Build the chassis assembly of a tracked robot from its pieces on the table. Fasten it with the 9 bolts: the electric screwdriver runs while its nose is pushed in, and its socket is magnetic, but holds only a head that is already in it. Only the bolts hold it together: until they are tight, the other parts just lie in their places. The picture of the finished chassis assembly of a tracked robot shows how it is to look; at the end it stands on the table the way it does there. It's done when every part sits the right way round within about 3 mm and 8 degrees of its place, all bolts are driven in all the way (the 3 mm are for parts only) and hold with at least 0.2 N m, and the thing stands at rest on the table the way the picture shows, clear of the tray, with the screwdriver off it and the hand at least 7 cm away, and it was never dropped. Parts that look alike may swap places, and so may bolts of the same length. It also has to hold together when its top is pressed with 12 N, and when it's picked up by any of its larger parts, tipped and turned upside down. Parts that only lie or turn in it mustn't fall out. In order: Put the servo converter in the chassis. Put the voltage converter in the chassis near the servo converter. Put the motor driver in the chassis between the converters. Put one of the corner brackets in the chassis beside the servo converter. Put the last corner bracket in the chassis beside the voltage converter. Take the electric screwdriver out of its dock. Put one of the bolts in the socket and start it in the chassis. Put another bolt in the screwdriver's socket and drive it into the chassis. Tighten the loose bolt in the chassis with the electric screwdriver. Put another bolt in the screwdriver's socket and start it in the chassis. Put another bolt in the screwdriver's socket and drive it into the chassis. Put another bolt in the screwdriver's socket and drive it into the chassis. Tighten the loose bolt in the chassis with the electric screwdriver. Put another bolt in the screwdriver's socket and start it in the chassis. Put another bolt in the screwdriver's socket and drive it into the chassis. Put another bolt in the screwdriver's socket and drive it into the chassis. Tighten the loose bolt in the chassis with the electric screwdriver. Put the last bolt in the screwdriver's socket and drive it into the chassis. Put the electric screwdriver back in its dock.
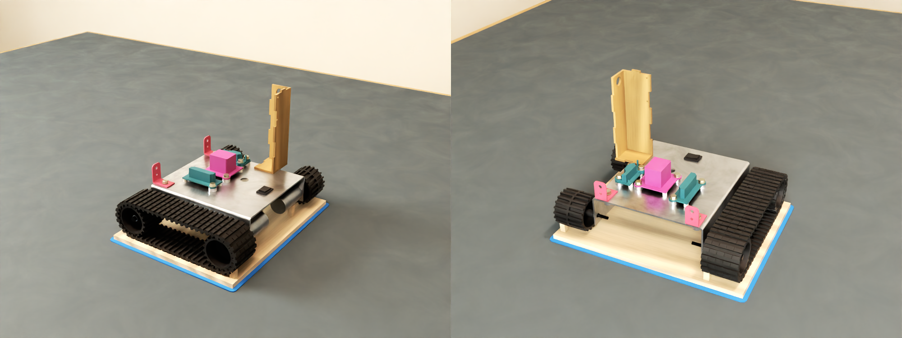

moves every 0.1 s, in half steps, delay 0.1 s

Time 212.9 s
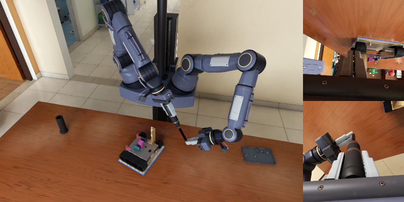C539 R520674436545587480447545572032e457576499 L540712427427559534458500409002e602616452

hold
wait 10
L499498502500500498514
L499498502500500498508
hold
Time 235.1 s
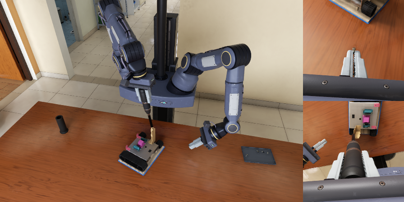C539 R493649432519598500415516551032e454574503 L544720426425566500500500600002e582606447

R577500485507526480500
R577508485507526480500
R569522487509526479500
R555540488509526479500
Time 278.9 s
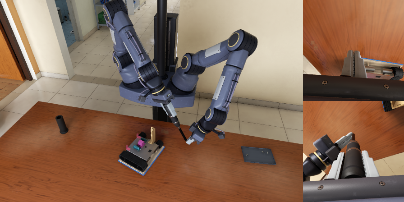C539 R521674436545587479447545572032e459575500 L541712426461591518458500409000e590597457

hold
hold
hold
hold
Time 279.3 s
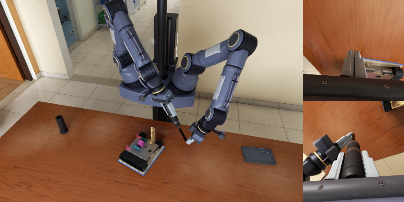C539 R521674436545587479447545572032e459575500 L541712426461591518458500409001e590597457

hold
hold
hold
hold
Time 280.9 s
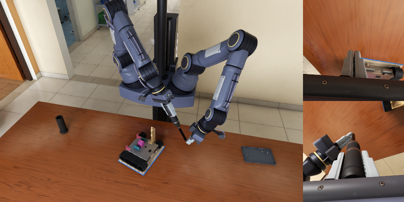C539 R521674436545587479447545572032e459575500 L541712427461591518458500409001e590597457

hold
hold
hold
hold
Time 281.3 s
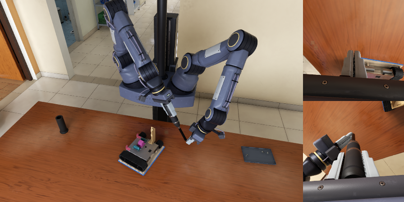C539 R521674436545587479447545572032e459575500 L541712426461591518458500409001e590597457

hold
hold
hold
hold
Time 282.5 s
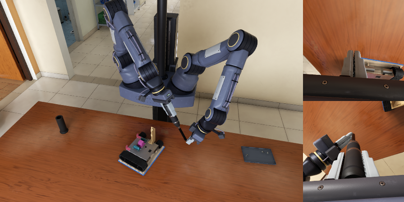C539 R520674436545587479447545572032e459575500 L541712426462591518458500409001e590597457

hold
hold
hold
hold
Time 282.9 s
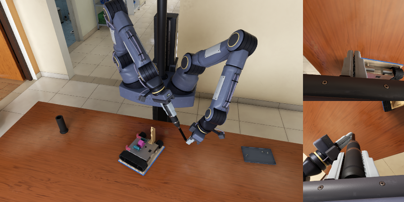C539 R521674436545587479447545572032e459575500 L541712426461591517458500409001e590597457

hold
hold
hold
hold
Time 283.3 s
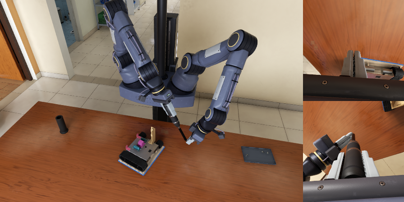C539 R521674436545587479447545572032e459575500 L541712426462591518458500409001e590597457

hold
hold
hold
hold
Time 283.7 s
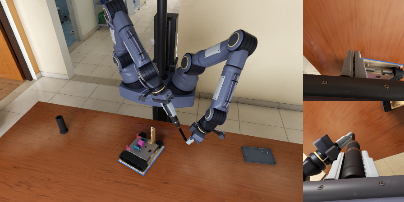C539 R521674436545587479447545572032e459575500 L541712426462591518458500409001e590597457

hold
hold
hold
hold
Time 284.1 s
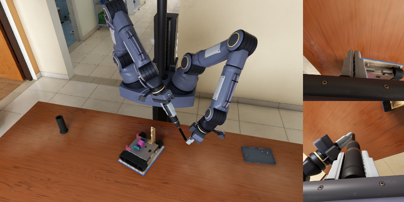C539 R520674436545587479447545572032e459575500 L541712426462591518458500409001e590597457

hold
hold
R499498502498502499500
hold
hold
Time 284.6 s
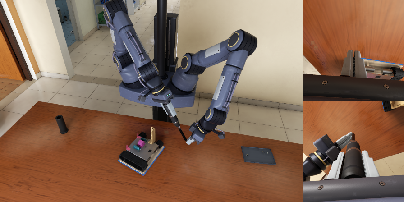C539 R520674436545587479448545572032e459575500 L541712426462591517458500409001e590597457

R500498500
hold
hold
L497496503
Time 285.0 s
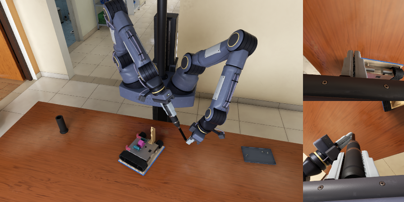C539 R520674436545587479448545572032e459575500 L541712426462591517458500409001e590597457

hold
hold
hold
hold
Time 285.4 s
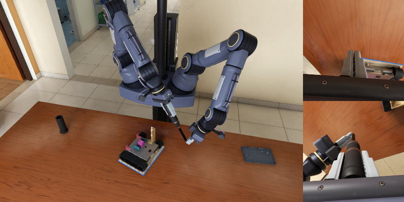C539 R520674436545587479447545572032e459575500 L541712426462591517458500409001e590597457

hold
hold
L497498505500500502514
L499498502500500502508
L499498502
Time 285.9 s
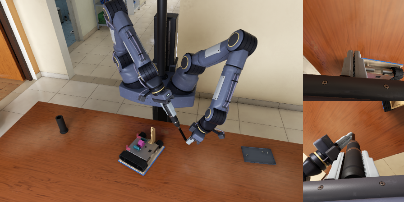C539 R520674436545587480447544573032e459575500 L541712427461590517459500409001e590597457

hold
hold
hold
hold
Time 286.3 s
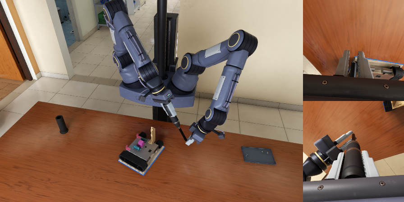C539 R521674436545586478448545572032e459575500 L541712427461590518458500409008e590597457

hold
hold
R495490505 L500494502
R491482506 L502490500
R487474507500500500500 L506486499500500498500
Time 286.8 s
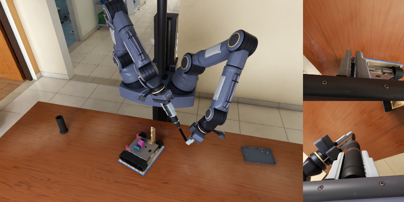C539 R520673436545586479448545572032e458575501 L541711427461590518458500409008e590597458

R487470507500498502500 L510486500
R488460503499494504500 L525492500499500496500
R489448499498492509500 L544502501497502495500
R486432493499488513500 L568508500496502493500
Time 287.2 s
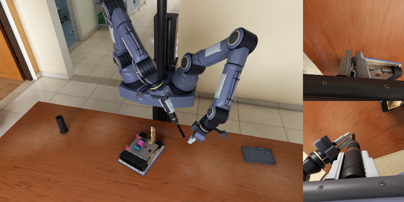C539 R518667437544588480445544571032e457573505 L545710426463591517458500409008e591596460

R479420491498482517500 L589512500494502491504
R464426488499480519500 L603516499493502487500
R447438486499478521500 L611518499492502485500
R430460484500478523500 L611518499492502485500e517502512
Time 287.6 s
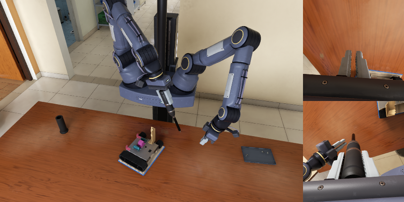C539 R512652435534593485431536563032e456571509 L564713426469594514457499410008e596596464

R421478483499476521500 L609518500495502487500
R417488482501476520500 L609516500495502487500
R415492482503476520500 L614516500492502485500
R426508485503476522500 L612516501492502485500
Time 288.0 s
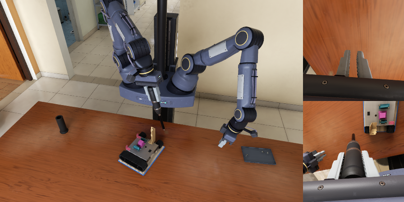C539 R496648430522597490417524550032e454572506 L587717425478597510455500411012e601597466

R437526487505476521500 L614516500492502485500
R455550486505476519500 L614518500494502485500
R472568486504476517500 L614518500494502485500
R487572491504480516500 L609518500492502485500
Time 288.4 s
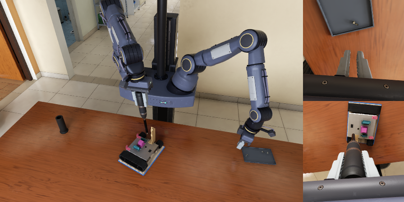C539 R485656427509600496407509535032e455576499 L611721425488599506454500411012e607601468

R492562494505484513500 L609516500492502485500
R495552495504490507500 L599514500495502487500
R498544499501494504500 L584510500495502489500
R498536500 L558512500496502493500
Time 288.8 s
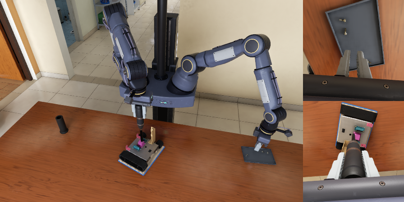C539 R484669425501600500403501526032e459579493 L633724424497600502452501412012e612606469

R499526504 L533514502497500495500
R499514502 L515516500
R499502502 L502514501
R499498502 L499510502
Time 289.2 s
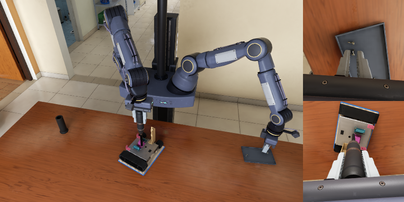C539 R484674425500600500403500525032e459580491 L639728424500600500452500412012e614610468

L499504502
hold
hold
hold
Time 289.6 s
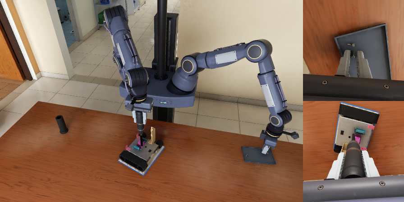C539 R484674425500600500403500525032e459580491 L639729424500600500452500412012e614610468

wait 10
L499500502
R497498505 L499504502
R498500507 L499506502
R498500507 L499506502
L499506502
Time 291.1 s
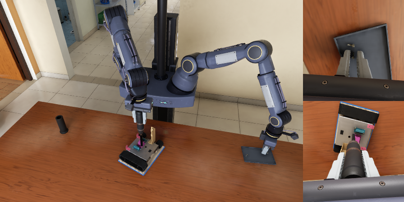C539 R484675426500600500403500525032e459580492 L639730424500600500452500412012e615611468

L499504502
R499500502 L499502502
R499504502
R499504502 L499498502500502500488
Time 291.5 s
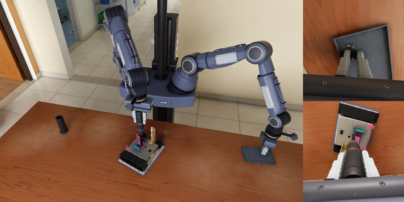C539 R484676426500600500403500525032e459580492 L639731424500600500452500412012e615612467

R499500502 L499498502
hold
hold
hold
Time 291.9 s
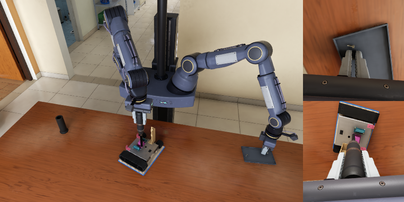C539 R484676426500600500403500525032e459580491 L639731424500600500451500413006e615612467

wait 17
R499498502
R499500502
hold
R497500505
R497500505
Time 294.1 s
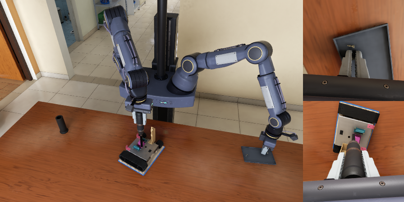C539 R484677426500600500403500525032e459580491 L639731424500600500451500413006e615612467

hold
R499498502
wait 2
R500498502
hold
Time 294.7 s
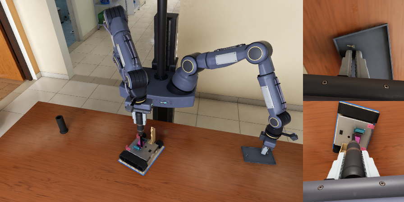C539 R483677426500600500403500525032e459580491 L639731424500600500451500413006e615612467

R498498500
hold
hold
R499500502
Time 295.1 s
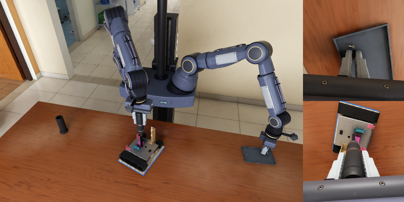C539 R483677426500600500403500525032e459581491 L639731424500600500451500413006e615612467

hold
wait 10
R499502502 L499492502
R499504502 L499486502
R499508502 L498482500
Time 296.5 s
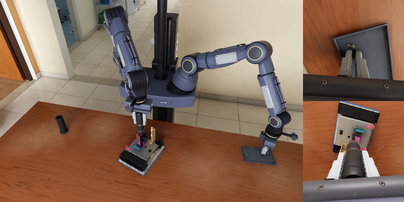C539 R484677426500600500403500525032e459581491 L639730424500600500451500413006e615611468

R499508502 L494482501
R499508502 L493488504
L491494504
L491504504
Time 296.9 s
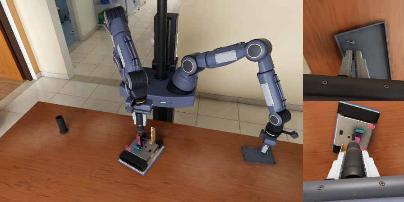C539 R484678426500600500403500525032e459581491 L638728425500600500452500413006e614609468

L493510504
L495514503
L499512502
R498500500 L498506500
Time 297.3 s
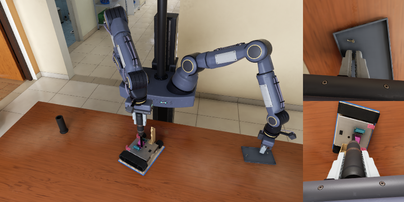C539 R484678426500600500403500525032e459581491 L637731425500600501451500413006e614611467

R498492500
R498482500
R500472500
R500458500
